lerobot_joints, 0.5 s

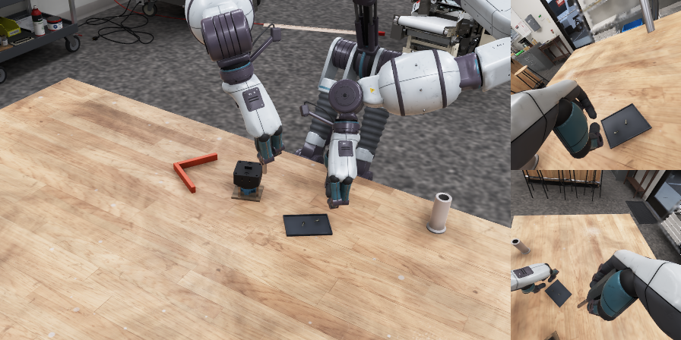R joints 111 -2 -82 38 97 -82 -10, 855 152 1054, -40 -18 -90, 52 76 -38, 25, tips 21 33 153, 33 79 155, 8 79 154. L joints 101 53 -104 114 37 -78 112, 684 249 838, 1 -7 -100, -81 -59 3, 2, tips 24 -42 134, 27 -74 135, 8 -54 93. Torso joints 480. Base. Camera 1772 676 1699, -71 -42 -56, -52 85 3
{"right_j1.pos": 110.8, "right_j2.pos": -1.5, "right_j3.pos": -81.8, "right_j4.pos": 38.3, "right_j5.pos": 96.8, "right_j6.pos": -82.1, "right_j7.pos": -10.0, "right_grip.pos": 21, "right_thumb_x.pos": 20.9, "right_thumb_y.pos": 32.9, "right_thumb_z.pos": 153.4, "right_index_x.pos": 33.3, "right_index_y.pos": 78.7, "right_index_z.pos": 154.8, "right_middle_x.pos": 8.0, "right_middle_y.pos": 78.6, "right_middle_z.pos": 154.4, "left_j1.pos": 100.5, "left_j2.pos": 53.4, "left_j3.pos": -103.6, "left_j4.pos": 114.2, "left_j5.pos": 36.8, "left_j6.pos": -78.4, "left_j7.pos": 111.6, "left_grip.pos": 1, "left_thumb_x.pos": 23.8, "left_thumb_y.pos": -42.4, "left_thumb_z.pos": 133.6, "left_index_x.pos": 26.7, "left_index_y.pos": -74.5, "left_index_z.pos": 135.2, "left_middle_x.pos": 8.3, "left_middle_y.pos": -54.3, "left_middle_z.pos": 92.8, "t1.pos": 480.0, "forward.pos": 0.0, "left.pos": 0.0, "turn_left.pos": 0.0}

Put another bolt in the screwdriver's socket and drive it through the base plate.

{"right_j1.pos": 110.8, "right_j2.pos": -1.5, "right_j3.pos": -81.8, "right_j4.pos": 38.4, "right_j5.pos": 96.8, "right_j6.pos": -82.1, "right_j7.pos": -9.9, "right_grip.pos": 9, "right_thumb_x.pos": 24.6, "right_thumb_y.pos": 66.1, "right_thumb_z.pos": 142.3, "right_index_x.pos": 30.7, "right_index_y.pos": 60.7, "right_index_z.pos": 148.8, "right_middle_x.pos": 7.7, "right_middle_y.pos": 63.7, "right_middle_z.pos": 148.2, "left_j1.pos": 97.3, "left_j2.pos": 50.6, "left_j3.pos": -104.2, "left_j4.pos": 114.2, "left_j5.pos": 36.6, "left_j6.pos": -84.0, "left_j7.pos": 121.4, "left_grip.pos": 1, "left_thumb_x.pos": 23.6, "left_thumb_y.pos": -41.7, "left_thumb_z.pos": 132.8, "left_index_x.pos": 26.4, "left_index_y.pos": -74.7, "left_index_z.pos": 134.9, "left_middle_x.pos": 8.0, "left_middle_y.pos": -55.1, "left_middle_z.pos": 92.3, "t1.pos": 480.5, "forward.pos": 0.1, "left.pos": 0.0, "turn_left.pos": 0.0}
